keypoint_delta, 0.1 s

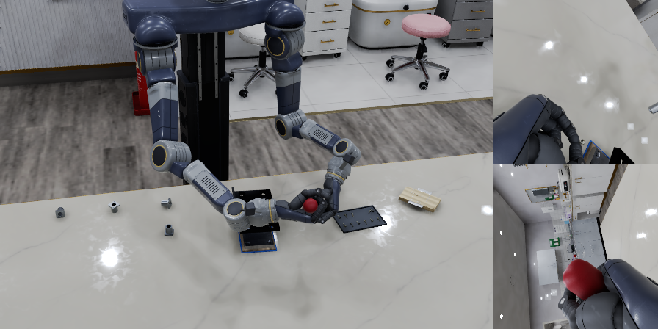R 217 841 1117, 70 -59 40, 69 42 -59, 0, tips 35 61 104, 20 35 71, 5 36 68, -9 32 63, -22 31 60. L 198 1061 1281, -88 27 -38, -46 -63 62, 0, tips 18 -39 105, 19 -52 107, 7 -45 63, -10 -43 56, -22 -41 51. Base. Camera 1149, 1 57 82, 100 -2 0

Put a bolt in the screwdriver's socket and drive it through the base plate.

R502499498503500497502500497t499503498i502511486m500508490r499510492l501510485 L497502498499494500498495499t501496498i500505497m500500500r499500500l501501500 B500500500
